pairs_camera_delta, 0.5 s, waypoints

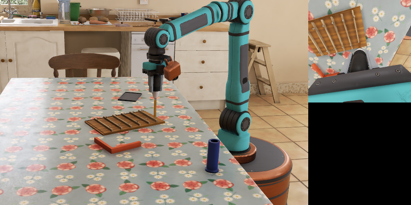R 6 -60 1797, -2 95 30, 83 -15 54, 36. Base. Camera 1395, 3 -95 -30

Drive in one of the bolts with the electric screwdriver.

position x=-2 y=+5 z=+0 rotation rx=+0.3 ry=-0.1 rz=+0.1 grip=-10 | base forward=+0 left=+0 turn_left=+0.0
